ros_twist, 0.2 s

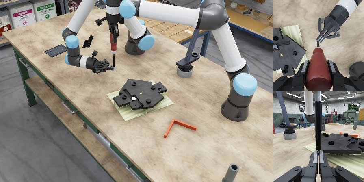R 418 -244 95, -50 87 2, 87 50 -1, 2. L 409 -225 310, 0 -2 -100, -37 -93 1, 36. Camera 1241 849 1063, -53 -55 -64, -74 67 4

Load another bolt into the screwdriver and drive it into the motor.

right_twist: {linear: {x: 0.000, y: 0.000, z: 0.000}, angular: {x: 0.00, y: 0.00, z: 0.00}}
right_gripper: {position: 0.000}
left_twist: {linear: {x: 0.001, y: -0.001, z: -0.018}, angular: {x: 0.00, y: 0.00, z: 0.00}}
left_gripper: {position: 0.027}
